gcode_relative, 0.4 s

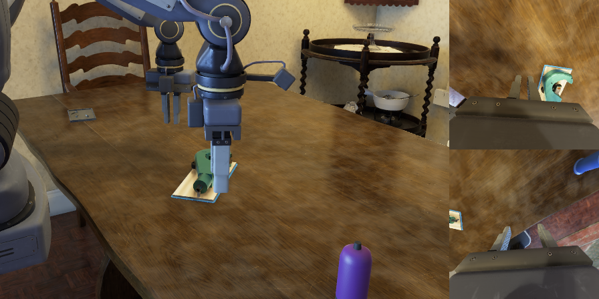R 344 -449 202, 0 1 -100, -47 -88 0, 58. L 525 65 110, 0 -2 -100, 73 -69 1, 13. Base. Camera -16 -1023 511, 50 78 -37, 84 -54 1

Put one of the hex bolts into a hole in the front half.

T1 G91 G1 X7.3 Y-85.2 Z33.2 A-0.4 B-0.1 C17.2 S57.8
T2 G91 G1 X-6.9 Y92.3 Z-1.3 A0.2 B-0.3 C-8.3 S13.4
